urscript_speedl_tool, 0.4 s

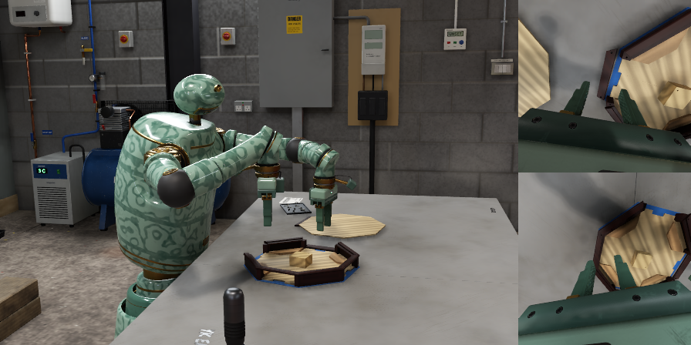R 14 443 1608, -1 100 0, 5 0 100, 33. L 190 532 1857, -1 100 0, -46 0 -89, 51. Base. Camera 1373, 0 19 98, 100 2 0

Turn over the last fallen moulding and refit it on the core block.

speedl(in_tool([0.000, 0.000, 0.000, 0.00, 0.00, 0.00]), a=5) # right
rq_move(178) # right
speedl(in_tool([0.001, 0.003, 0.036, 0.00, 0.00, -0.01]), a=5) # left
rq_move(138) # left
set_base([0.000, 0.000, 0.000])
